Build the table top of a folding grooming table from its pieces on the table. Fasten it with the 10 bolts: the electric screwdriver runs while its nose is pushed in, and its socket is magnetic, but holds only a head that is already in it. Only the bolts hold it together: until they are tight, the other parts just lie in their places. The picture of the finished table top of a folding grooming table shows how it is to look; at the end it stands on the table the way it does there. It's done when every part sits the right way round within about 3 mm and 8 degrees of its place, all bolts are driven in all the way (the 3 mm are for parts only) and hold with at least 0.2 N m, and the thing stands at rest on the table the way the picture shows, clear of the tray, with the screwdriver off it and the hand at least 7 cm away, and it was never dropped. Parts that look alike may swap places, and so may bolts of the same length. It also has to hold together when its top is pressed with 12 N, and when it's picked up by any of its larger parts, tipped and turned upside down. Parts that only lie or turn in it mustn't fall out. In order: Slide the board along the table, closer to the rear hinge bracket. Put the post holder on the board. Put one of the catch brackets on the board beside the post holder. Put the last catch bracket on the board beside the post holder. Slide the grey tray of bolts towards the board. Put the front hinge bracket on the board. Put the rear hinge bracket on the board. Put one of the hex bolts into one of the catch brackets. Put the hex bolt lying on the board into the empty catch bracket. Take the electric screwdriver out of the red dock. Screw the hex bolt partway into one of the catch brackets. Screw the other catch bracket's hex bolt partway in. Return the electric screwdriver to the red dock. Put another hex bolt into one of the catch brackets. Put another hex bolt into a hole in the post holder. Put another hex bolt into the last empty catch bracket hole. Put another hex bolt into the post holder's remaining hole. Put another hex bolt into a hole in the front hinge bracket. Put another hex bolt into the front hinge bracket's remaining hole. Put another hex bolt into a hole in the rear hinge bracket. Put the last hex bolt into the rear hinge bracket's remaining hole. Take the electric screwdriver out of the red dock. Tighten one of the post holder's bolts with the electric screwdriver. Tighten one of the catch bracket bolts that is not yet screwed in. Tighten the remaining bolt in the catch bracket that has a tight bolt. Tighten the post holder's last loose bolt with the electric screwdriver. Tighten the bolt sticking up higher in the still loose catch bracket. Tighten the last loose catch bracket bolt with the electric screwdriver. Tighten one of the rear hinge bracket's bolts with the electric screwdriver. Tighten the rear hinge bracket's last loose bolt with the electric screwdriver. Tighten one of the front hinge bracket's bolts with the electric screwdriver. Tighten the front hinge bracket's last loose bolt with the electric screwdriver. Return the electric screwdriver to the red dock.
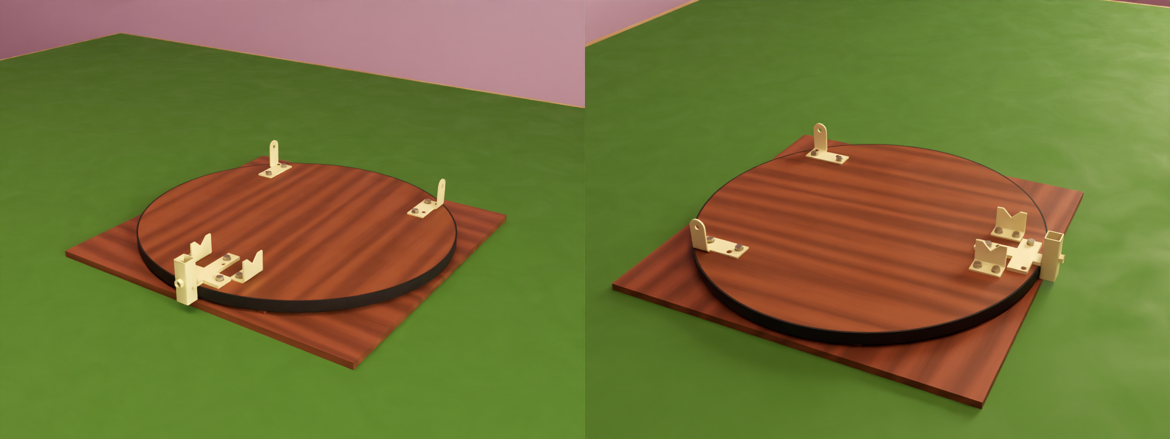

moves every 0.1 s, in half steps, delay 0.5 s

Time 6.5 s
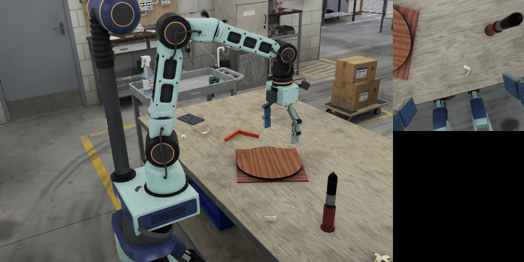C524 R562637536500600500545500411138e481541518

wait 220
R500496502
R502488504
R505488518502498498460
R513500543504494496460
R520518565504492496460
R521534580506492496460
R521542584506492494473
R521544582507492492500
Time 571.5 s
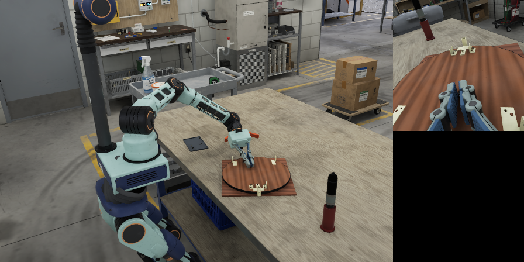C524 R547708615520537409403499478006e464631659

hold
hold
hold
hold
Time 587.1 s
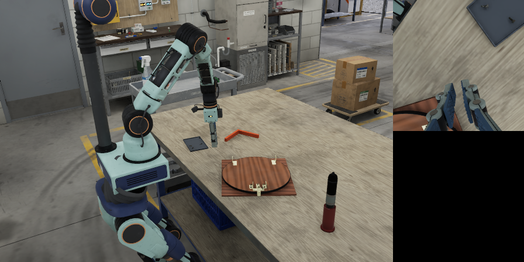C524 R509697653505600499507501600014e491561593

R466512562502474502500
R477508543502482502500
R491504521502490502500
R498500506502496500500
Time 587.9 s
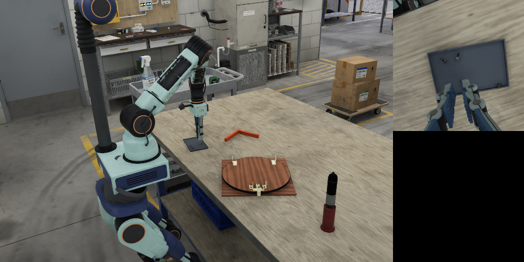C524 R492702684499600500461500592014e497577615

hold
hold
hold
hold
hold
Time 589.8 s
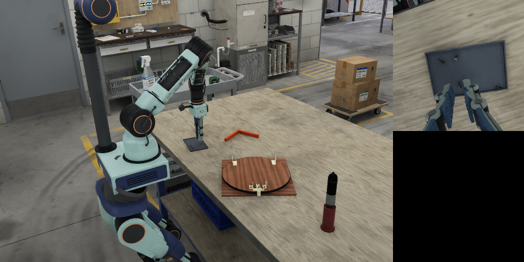C524 R492704685500600500459499591017e497579615

R502502500
R502502500500500500494
R502502500500500500494
R500502500500500500495
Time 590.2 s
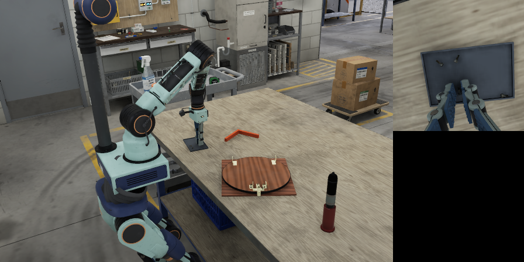C524 R492711685500600500456500590012e498583618

R500502500
hold
hold
hold
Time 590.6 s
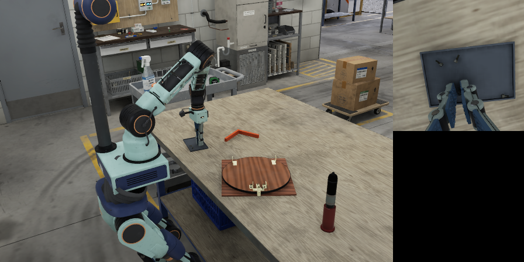C524 R492711685500600500456500590007e498583618

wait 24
R500500500
R500492500
R500478500
R502458500500502500500
R504448494500510500500
R513452481500534500500
R524466468500560500500
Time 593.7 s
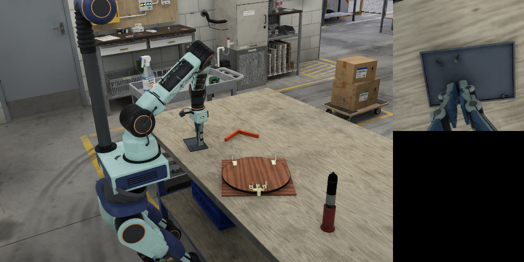C524 R492711685500600500456500590006e498583618

R529482460500574502500
R531490460500578502500
R533494460498578500500
R531494460498576500500
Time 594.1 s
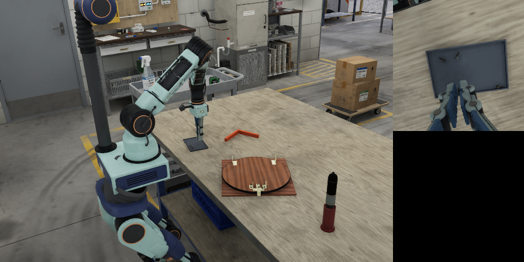C524 R493702684500600501462499592006e497578615

R531496460500576500500
R533494460500576500500
R533494460498576500500e491482483
R533494460498576500500
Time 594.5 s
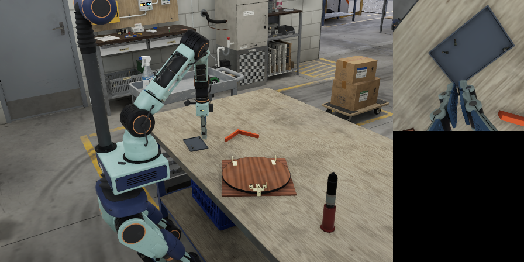C524 R499698675500600501516499599006e493570609

R533496460500578500500
R531496460500578500500
R531496460498576500500
R533498460498574500500
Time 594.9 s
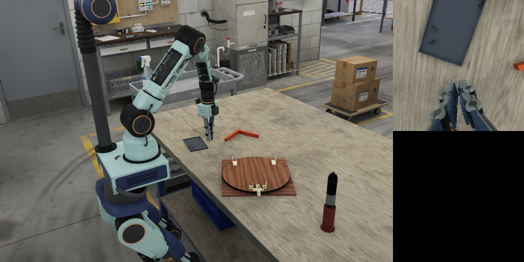C524 R506697666500600501567499575006e490565606

R533500460500576500500
R531500460500576500500
R531500460498576498500
R531500462498576498500
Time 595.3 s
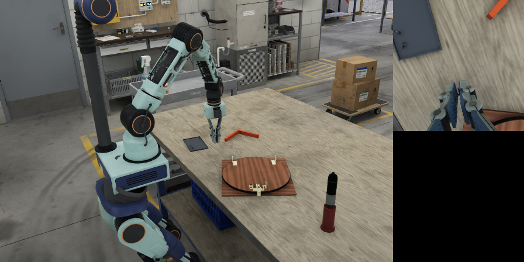C524 R513696657500600501597499525006e488562603

R531502462500576500500
R533502458500578500500
R533504458500576500500
R533504460500576500500
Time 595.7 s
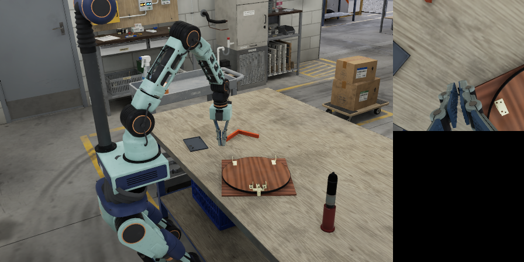C524 R519696648500600500595500468006e486560601

R531504460500576500500
R531504460500578498500
R531506460500576498500
R531508460498576500500
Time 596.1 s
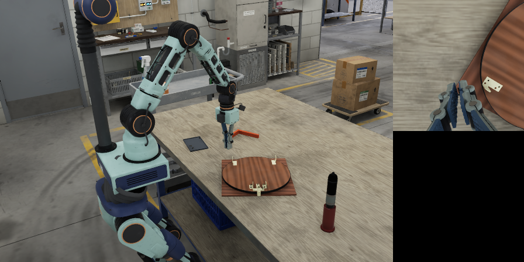C524 R526696640501600500562499421006e484559601

R531508460498574500500
R531508460500576500500
R533506460500576498500
R533506458500576498500
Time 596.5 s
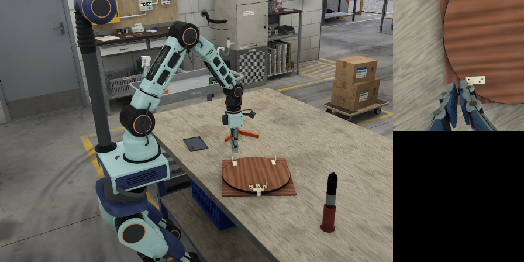C524 R532697631501600500508500400006e485559601

R531508460500576500500
R531512458500576500500
R528520464500568500500
R522526469500556500500
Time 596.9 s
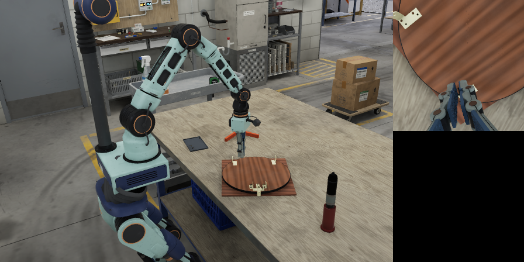C524 R539699623500600499452499412006e486561602

R513528481500534498500
R504524494
R498518500
R500508502
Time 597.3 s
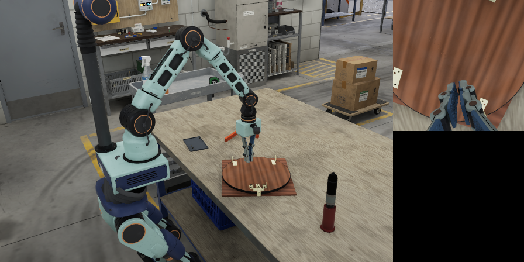C524 R546701614500600500413499451006e489563604

hold
R500500500500500502508
R500500500
R500500500500500500500
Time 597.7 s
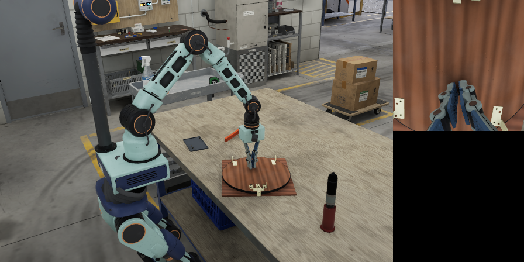C524 R548707611500600500404500471006e493567605

hold
R500500500498500500500
R500496502494500500500
R500490502486500495500e482498525
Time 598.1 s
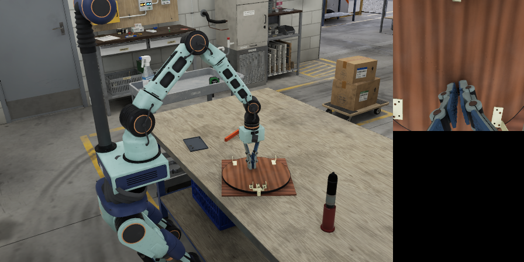C524 R548707611499600500404499471010e494568605

R496486506467500490500e462506564
R495486508449500485500
R497488514439500482500
R497488512437500482500
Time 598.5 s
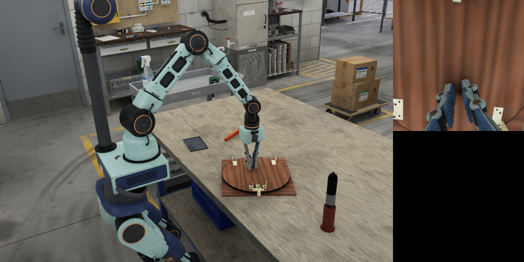C524 R548707611500600499404499471014e493568606

R499490508451500485500
R502496504467500488500
R500498500482500493500
R500500500494500498500
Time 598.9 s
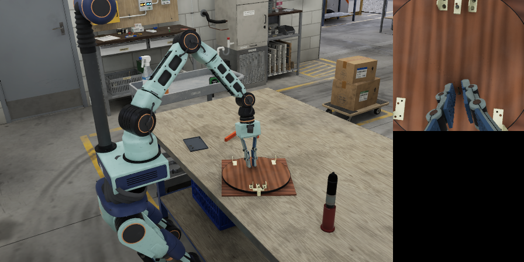C524 R548705612507596472404499471014e486570619

hold
hold
hold
hold
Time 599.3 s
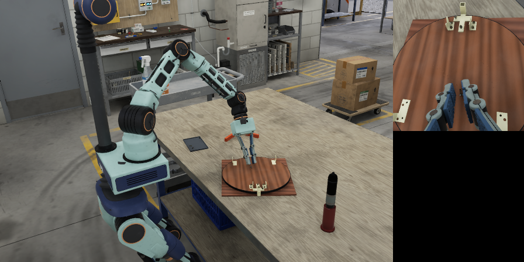C524 R548703614516581444404499471014e474584641

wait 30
R500500500494500500500
R498502502484500495500
R498508506467500490500
R497512508445500484500
R497516510437500482500
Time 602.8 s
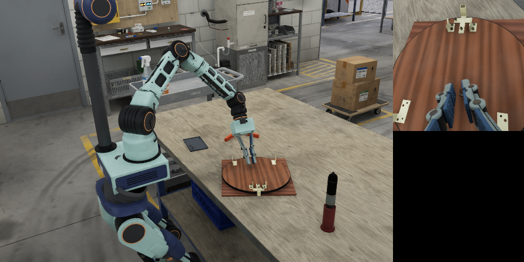C524 R548703614516581443404499472014e473585642

R499518508443500482500
R500518504461500487500
R500514500480500495500
R500506500
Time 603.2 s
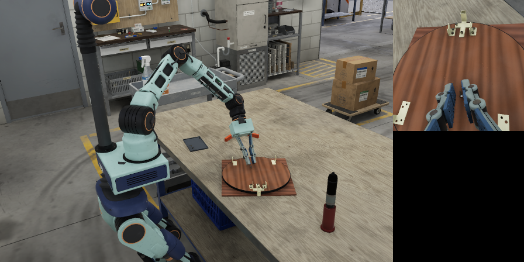C524 R547703614519573434404499472014e470593648

hold
hold
hold
hold
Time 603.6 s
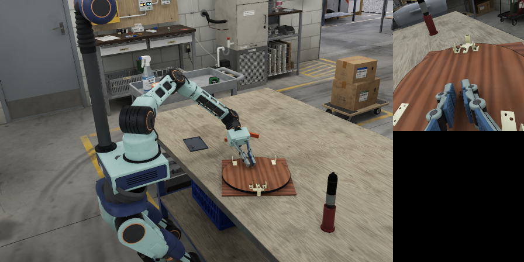C524 R547707615525540412404499473014e465622658

hold
hold
hold
hold
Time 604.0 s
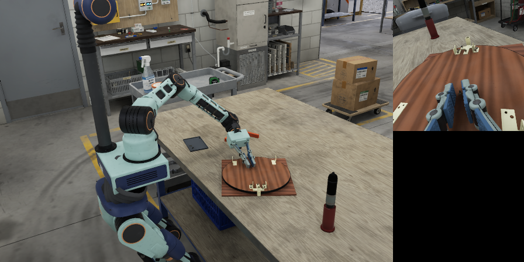C524 R547708615525537410404499473014e465625658

hold
hold
hold
hold
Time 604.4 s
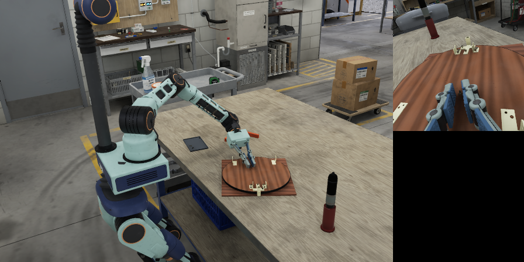C524 R547708615525537410404499473014e465625658

hold
hold
hold
hold
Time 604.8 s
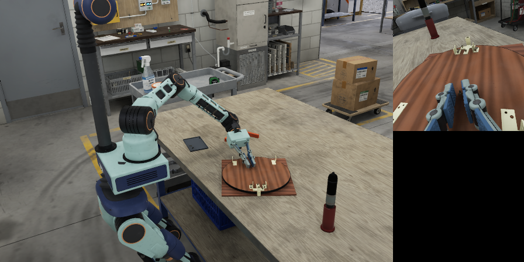C524 R547708615525537410404499473014e465625658

hold
hold
hold
hold
hold
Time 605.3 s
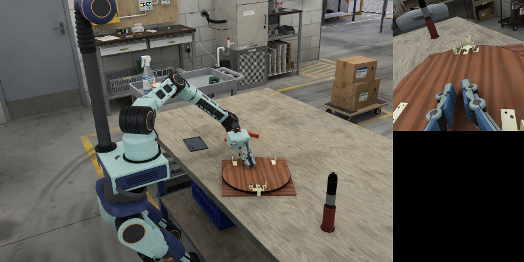C524 R547708615525537410404499473014e465625658

hold
hold
hold
hold
